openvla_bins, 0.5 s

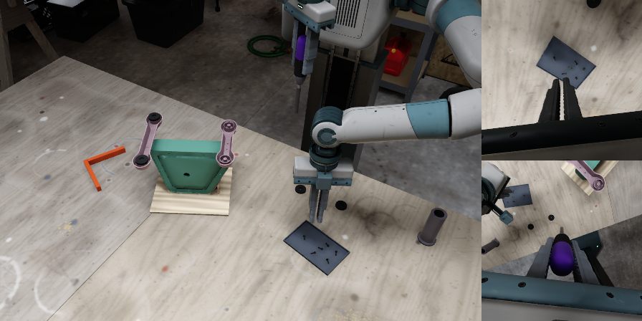R 149 -231 1061, -1 71 70, -49 -61 62, 33. L 184 137 1080, -1 80 60, 100 4 -4, 7. Base. Camera 976, 0 -72 -70

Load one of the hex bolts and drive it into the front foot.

128 128 128 128 128 128 46 119 154 160 137 126 126 17 128 128 128
